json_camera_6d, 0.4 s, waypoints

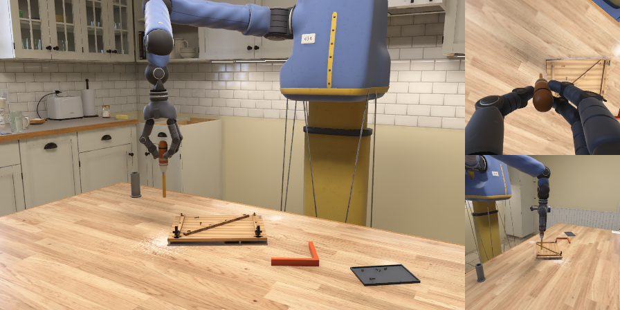R -234 -7 1418, 4 98 21, 99 -2 -10, 18, tips 0 -24 175, 15 18 177, -15 14 176. Base. Camera 523, 0 -98 -19
{"arm": {"position": [-0.234, -0.007, 1.418], "rotation": [0.097, -0.213, 0.972, 0.995, -0.017, -0.102], "gripper": 0.018, "thumb": [0.000, -0.024, 0.175], "index": [0.015, 0.018, 0.177], "middle": [-0.015, 0.014, 0.176]}, "base": [0.000, 0.000, 0.000]}

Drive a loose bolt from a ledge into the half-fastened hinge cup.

{"arm": {"position": [-0.234, -0.007, 1.417], "rotation": [0.096, -0.213, 0.972, 0.995, -0.017, -0.102], "gripper": 0.003, "thumb": [0.000, -0.004, 0.166], "index": [0.015, -0.002, 0.168], "middle": [-0.015, 0.004, 0.172]}, "base": [0.012, 0.117, -0.224]}
